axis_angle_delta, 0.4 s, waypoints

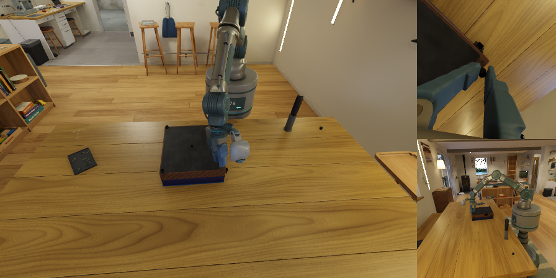R 702 -148 890, 19 12 -97, 84 49 22, 14. Base. Camera 1202 -250 1467, -74 7 -67, 7 100 2

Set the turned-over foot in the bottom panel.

position: 0.0 0.4 -0.5; rotation: 0.86 -0.51 -0.07 0.1; gripper: 1.0
base: 0.0 0.0 0.0
